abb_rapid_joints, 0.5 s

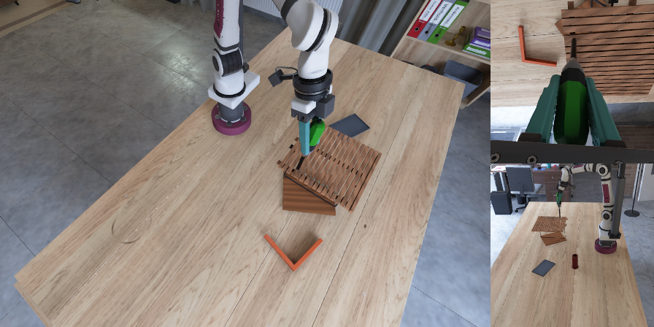R joints 26 5 101 -13 68 -37, 369 -158 307, 29 -5 -96, 18 98 0, 31. Camera 410 -489 725, -28 41 -87, 82 57 0
MoveAbsJ [26.1,4.8,100.8,-13.3,68.2,-37.0], vmax, fine, tool0;
g_MoveTo 30.7;

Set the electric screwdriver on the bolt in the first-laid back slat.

MoveAbsJ [26.1,4.8,101.5,-12.9,67.5,-36.9], vmax, fine, tool0;
g_MoveTo 20.7;
